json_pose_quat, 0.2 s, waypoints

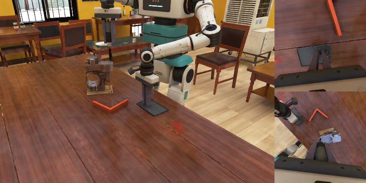R 479 -44 297, 1 1 -100, 50 -87 0, 30. L 473 218 17, -4 0 -100, -20 -98 0, 13. Base. Camera 1214 818 553, -67 -60 -44, -67 74 1
{"right": {"position": [0.479, -0.044, 0.297], "rotation": [0.003, -0.966, -0.260, -0.005], "gripper": 0.030}, "left": {"position": [0.473, 0.218, 0.017], "rotation": [0.000, -0.995, 0.102, 0.019], "gripper": 0.013}, "base": [0.000, 0.000, 0.000]}

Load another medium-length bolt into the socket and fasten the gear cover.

{"right": {"position": [0.479, -0.045, 0.295], "rotation": [0.003, -0.966, -0.260, -0.003], "gripper": 0.000}, "left": {"position": [0.473, 0.218, 0.016], "rotation": [0.000, -0.995, 0.102, 0.018]}}
